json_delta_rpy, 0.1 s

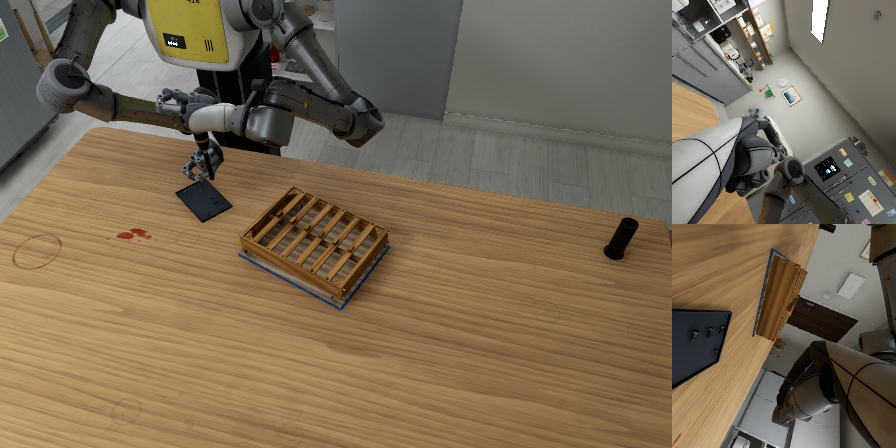R 496 142 893, 93 -24 -26, 26 96 4, 0, tips 19 45 122, 20 57 123, 7 48 68, -11 46 60. L 494 168 1158, -58 -81 12, -81 58 -2, 0, tips 25 -82 121, 25 -86 104, 5 -34 64, -12 -33 60. Base. Camera 1395 764 1816, -66 -18 -73, -25 97 -1

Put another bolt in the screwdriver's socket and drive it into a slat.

{"right": {"position": {"x": 1.1, "y": 0.1, "z": 9.3}, "rotation": {"roll": -0.2, "pitch": -0.4, "yaw": 0.1}}, "left": {"position": {"x": -9.5, "y": -18.3, "z": 5.5}, "rotation": {"roll": 0.1, "pitch": 0.1, "yaw": -1.4}}}
